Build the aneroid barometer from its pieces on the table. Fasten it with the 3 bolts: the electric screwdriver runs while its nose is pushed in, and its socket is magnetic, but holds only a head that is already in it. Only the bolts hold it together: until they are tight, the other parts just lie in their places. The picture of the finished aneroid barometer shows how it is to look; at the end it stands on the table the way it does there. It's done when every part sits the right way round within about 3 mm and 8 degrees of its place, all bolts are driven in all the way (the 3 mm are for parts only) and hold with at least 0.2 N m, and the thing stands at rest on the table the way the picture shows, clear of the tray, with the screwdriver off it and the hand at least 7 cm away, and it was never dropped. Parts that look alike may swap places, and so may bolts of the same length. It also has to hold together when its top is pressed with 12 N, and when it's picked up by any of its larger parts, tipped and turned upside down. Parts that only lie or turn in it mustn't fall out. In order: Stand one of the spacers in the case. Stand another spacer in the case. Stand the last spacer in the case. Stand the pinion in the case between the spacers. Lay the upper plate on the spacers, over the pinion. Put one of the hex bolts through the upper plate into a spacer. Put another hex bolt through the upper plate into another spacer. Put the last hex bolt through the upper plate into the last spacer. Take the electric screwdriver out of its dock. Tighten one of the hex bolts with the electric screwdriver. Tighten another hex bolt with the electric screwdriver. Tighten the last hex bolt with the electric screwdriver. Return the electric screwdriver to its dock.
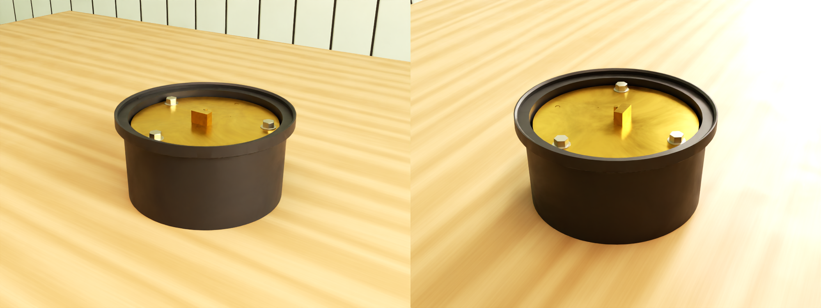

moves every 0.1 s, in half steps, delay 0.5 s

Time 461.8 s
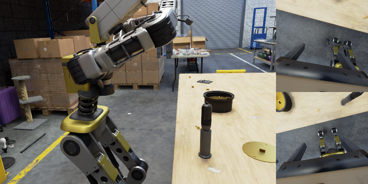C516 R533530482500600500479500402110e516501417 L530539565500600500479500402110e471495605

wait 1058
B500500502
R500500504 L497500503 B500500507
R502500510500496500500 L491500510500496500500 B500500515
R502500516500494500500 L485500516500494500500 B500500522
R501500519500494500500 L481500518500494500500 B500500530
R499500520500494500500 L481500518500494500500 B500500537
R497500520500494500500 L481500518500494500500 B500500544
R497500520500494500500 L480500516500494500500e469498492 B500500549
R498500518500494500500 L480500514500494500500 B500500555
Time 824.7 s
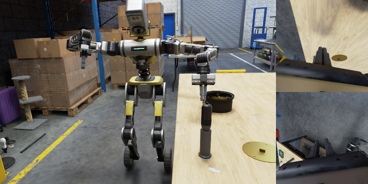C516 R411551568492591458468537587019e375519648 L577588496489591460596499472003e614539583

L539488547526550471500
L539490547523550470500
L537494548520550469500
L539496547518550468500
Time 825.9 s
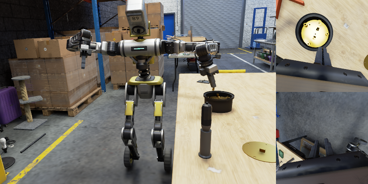C516 R411551568492591458468537587019e375519648 L601580526536593505516499401003e616532585

L510548511498514490500
L503534503
L498518501
hold
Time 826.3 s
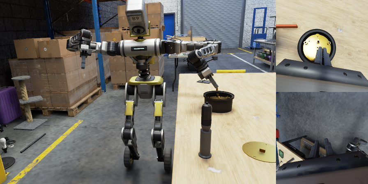C516 R411551568492591458468537587019e375519648 L608585536558581489481500402003e623533595

L500500500
hold
hold
hold
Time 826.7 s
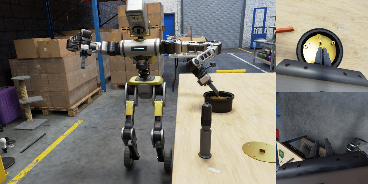C516 R411551568492591458468537587019e375519648 L610594538562577482472500404003e625534599

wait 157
L502504499500494500500
L504510499500486500500
L502514499500480500500
L500512500500484500500
hold
hold
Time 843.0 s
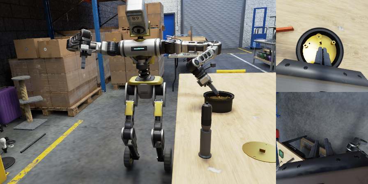C516 R411551568492591458468537587019e375519648 L610594538562577482473500404003e625535598

hold
hold
hold
hold
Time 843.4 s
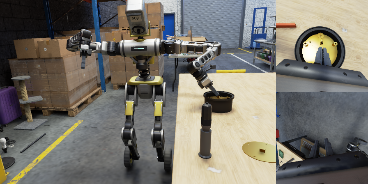C516 R411551568492591459468537587019e375519648 L611596538563577490484500401003e623536595

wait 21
L500502500
L502504499
L502506499
L503506501
L501506502
L500504500
L500504500
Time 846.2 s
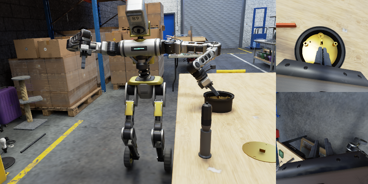C516 R411551568492591458468537587019e375519648 L611596538563577490484500401003e623536595

L502504499
hold
hold
L500502500
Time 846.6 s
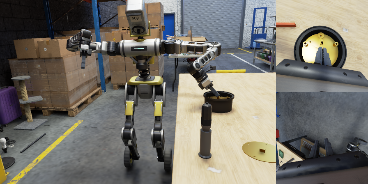C516 R411551568492591458468537587019e375519648 L611598538563577490484500401003e623536595

L500504500
hold
L503504501
L503504501
L503506501
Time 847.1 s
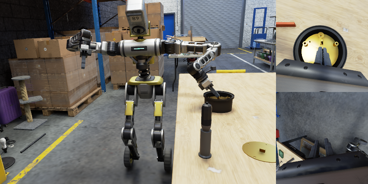C516 R411551568492591458468537587019e375519648 L611598538563577490484500401003e623536595

hold
hold
hold
hold
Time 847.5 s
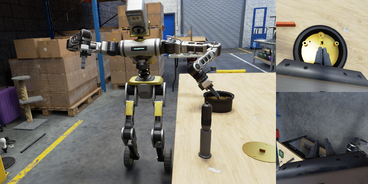C516 R411551568492591458468537587019e375519648 L611599538563577490484500401003e623536595

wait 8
Le502536510
Re500498500
Le500518506
hold
hold
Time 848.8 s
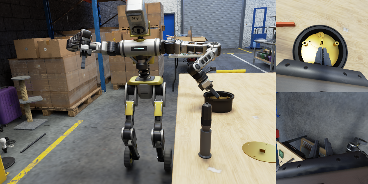C516 R411551568492591458468537587019e375519648 L611599538564576489484500401003e623537595

hold
hold
hold
hold
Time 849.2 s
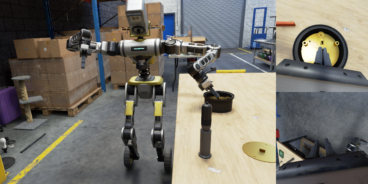C516 R411551568492590458468537587019e375519648 L611599538563577490484500401003e623540596

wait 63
L502502499502500499515
L502500499502500499505
L502498499500500500497
L500494500
L500494500500500500497
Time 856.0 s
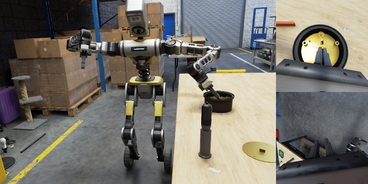C516 R411551568492591458468537587019e375519648 L611599538563577490484500401003e623541596

hold
L500498500
L500488500
L500476500
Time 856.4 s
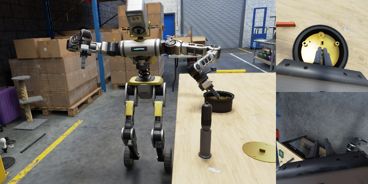C516 R411551568492591458468537587019e375519648 L612599538564577490484501401016e623541596

L500462500
L498456501
L498460501
L500472500
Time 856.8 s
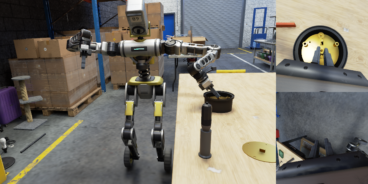C516 R411551568492591458468537587019e375519648 L612599538564577490484501401013e623541596

L500486500
hold
hold
hold
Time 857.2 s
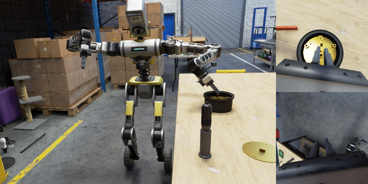C516 R411551568492591458468537587019e375519648 L612591538563577490484501401013e624539597

hold
hold
hold
hold
hold
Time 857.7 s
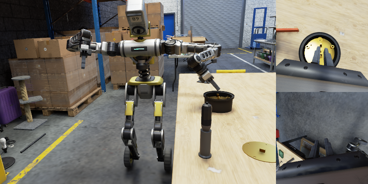C516 R411551568492591458468537587019e375519648 L611588538564577490484501401013e624538597

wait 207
L500492500
L500478500
L504472494494492502504
L514476486485476506500
L523486481478462510500
L524496478473454514500
L522502479471448513500
L517504483469446514500
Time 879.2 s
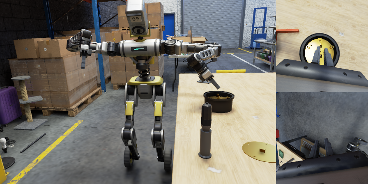C516 R411551568492591458468537587019e375519648 L611585538563577490484500401013e624538597

L516504486470446511505
L515504488470446511500
L513504489472446510500
L511502490473446508500
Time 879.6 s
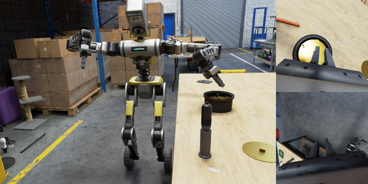C516 R411551568492591458468537587019e375519648 L616582534559580495514484402017e624538597

L511502490473444508500
L511502490474444510500
L512502491474444510500
L510502492475444507500
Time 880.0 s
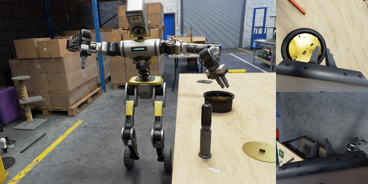C516 R411551568492591458468537587019e375519648 L619583531553585500552467422022e623538595

L510502492477442506500
L509502490479442506500
L510502492479442508500
L508502493479442508500
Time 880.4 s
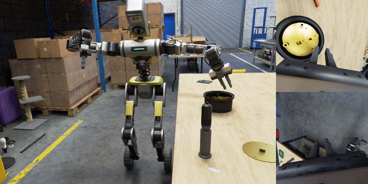C516 R411551568492591458468537587019e375519648 L622584529547588504580459457022e622539594

L508502493481440507505
L508502493481440507500
L508502493481440507497
L508502493481440505500e499496498
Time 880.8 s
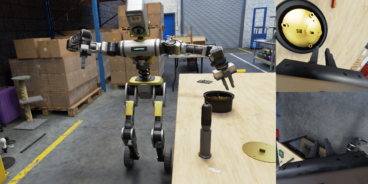C516 R411551568492591458468537587019e375519648 L624584527540591507592460501022e621540593

L506502493482440504500
L508502493484440504500
L508502493487440505500
L508502493489440504500
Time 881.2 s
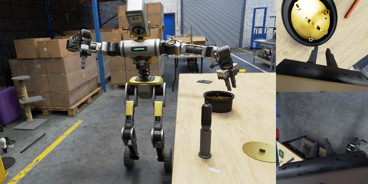C516 R411551568492591458468537587019e375519648 L626585525531595509583468546027e620541591

L506500493489438504505
L506502493489438504500
L506502493491438505497
L508502493492440507500
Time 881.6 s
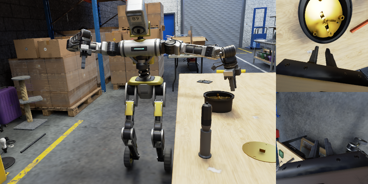C516 R411551568492591458468537587019e375519648 L627585524523597510555479581024e619541590

L506502493492440507500
L507502495489438506500
L507502495489438506500
L509500495489438506500
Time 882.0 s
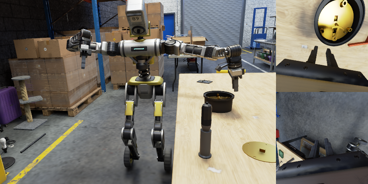C516 R411551568492591458468537587019e375519648 L629585522515598510514487598028e618542588

L508500493491442503505
L506500493490448502500
L505502496492456501500
L503502497494470502497
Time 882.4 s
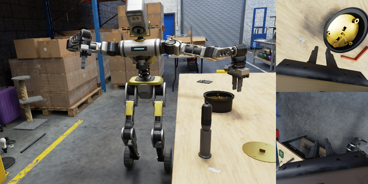C516 R411551568492591458468537587019e375519648 L630586521505600508470494595026e617542587

L501500497496482501500
hold
hold
hold
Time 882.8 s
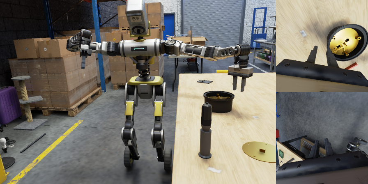C516 R411551568492591458468537587019e375519648 L632586520500600502434499575031e618542588

hold
hold
hold
hold
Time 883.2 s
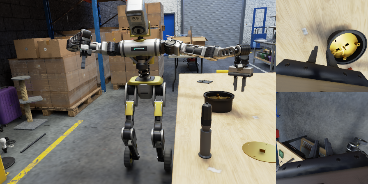C516 R411551568492591458468537587019e375519648 L632586519500600500426500567028e619542589

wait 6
B504500500
B513500500
B524500500
B534500500
B542500500
B550500500
B557500500
B562500500
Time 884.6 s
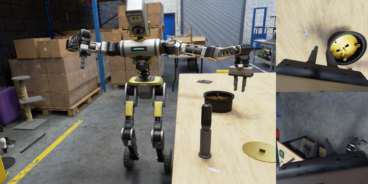C516 R410551565492590458468537587019e375519646 L631586516500600500426500567028e618542587

B566500500
B569500500
B570500500
B569500500
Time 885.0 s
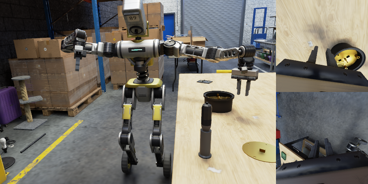C516 R406551547492591458468537587019e371519629 L627586498500600500426500567028e615542571

B567500500
B563500500
B558500500
B552500500
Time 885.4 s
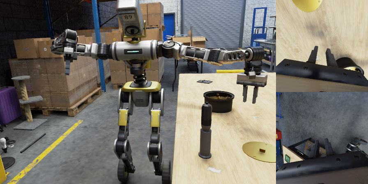C516 R400551519492591458468537587019e365519602 L621586470500600500426500567028e609542544

B545500500
B536500500
B527500500
B517500500
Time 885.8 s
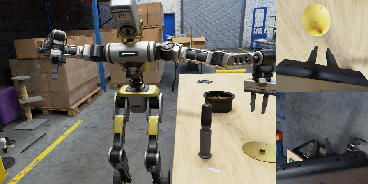C516 R394551491492591459468537587019e359519574 L615586442500600500426500567028e603542515

hold
hold
hold
hold
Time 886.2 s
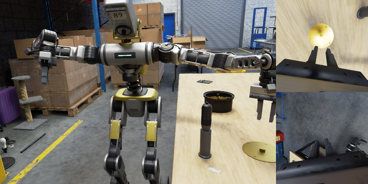C516 R391551473492591459468537587019e355519555 L612586425500600500426500567028e599542496

hold
hold
hold
hold
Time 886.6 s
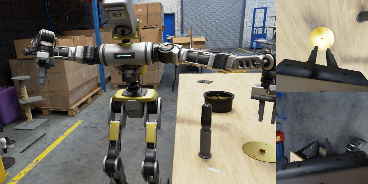C516 R390551471492591458468537587019e354519550 L611586422500600500426500567028e598542492

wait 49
L500508500
L498524501
L498544501
L500560500
L500570500
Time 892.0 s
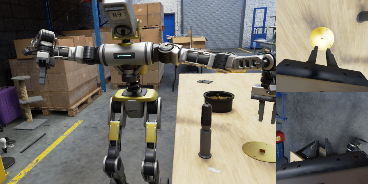C516 R390551471492591458468537587019e354519551 L611586422500600500426500567028e598542492

L500572500
L500560500
L500544500
L500524500
